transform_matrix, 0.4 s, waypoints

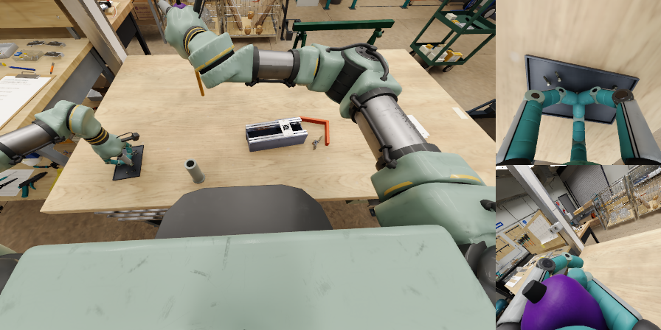R 607 158 396, 87 50 -3, 20 -40 -90, 10, tips 0 0 136, -14 -8 56, 18 -12 84. L 447 455 4, 0 0 -100, -64 -77 0, 0, tips 0 7 131, 6 -5 132, -7 -3 132. Base. Camera 92 0 573, 49 -3 -87, -5 -100 0
right matrix: 0.459 0.198 0.866 0.607 -0.769 -0.399 0.499 0.158 0.444 -0.895 -0.031 0.396; gripper: 0.010; thumb: 0.000 0.000 0.136; index: -0.014 -0.008 0.056; middle: 0.018 -0.012 0.084
left matrix: 0.771 -0.637 0.001 0.447 -0.637 -0.771 -0.001 0.455 0.001 0.000 -1.000 0.004; gripper: 0.000; thumb: 0.000 0.007 0.131; index: 0.006 -0.005 0.132; middle: -0.007 -0.003 0.132
base: 0.000 0.000 0.000

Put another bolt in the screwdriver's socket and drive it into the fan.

right matrix: 0.461 0.194 0.866 0.607 -0.767 -0.404 0.499 0.158 0.447 -0.894 -0.037 0.397; gripper: 0.000; thumb: 0.000 0.002 0.135; index: 0.014 0.013 0.020; middle: -0.021 0.000 0.022
left thumb: 0.000 0.005 0.130; index: 0.003 -0.003 0.130; middle: -0.004 -0.002 0.130
